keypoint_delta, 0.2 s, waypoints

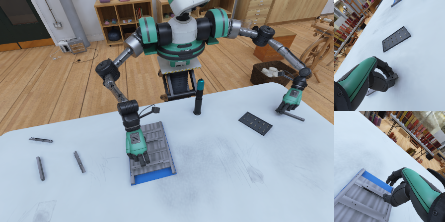R -122 596 328, 3 100 0, 23 -1 -97, 31, tips 15 24 124, 24 70 125, 6 70 125, -10 40 66, -21 39 60. L 629 679 650, 0 100 0, 62 0 78, 10, tips 15 -34 125, 24 -59 126, 6 -59 125, -10 -40 58, -21 -40 52. Base. Camera 694, -4 71 70, 100 5 0

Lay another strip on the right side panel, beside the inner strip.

R500500500501500495499500504t500500500i500500500m500500500r500500500l500500499 L500501500494500491506500507t501486496i499506498m500505498r500498498l500500499 B500500500
